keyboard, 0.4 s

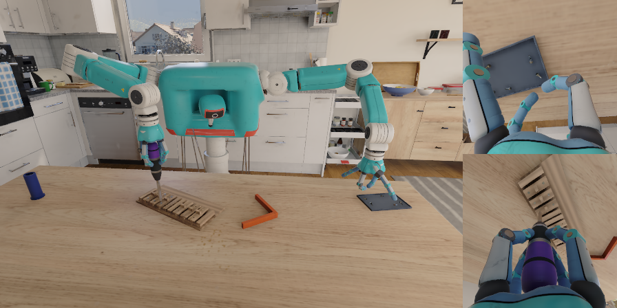R -260 344 748, 0 100 -1, 96 0 -30, 29, tips 0 -21 123, 20 0 122, 0 21 122, -21 0 122. L 483 488 785, 0 100 0, -86 0 -52, 13, tips 0 13 111, 96 0 108, 0 -13 111, -97 0 108. Base. Camera 535, -1 40 92, 100 2 0

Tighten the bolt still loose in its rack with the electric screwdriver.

R> d1 f3 x15 L> d6 f1 w1 e4 l1 z46 thumb 0 25 8 middle 0 -26 9
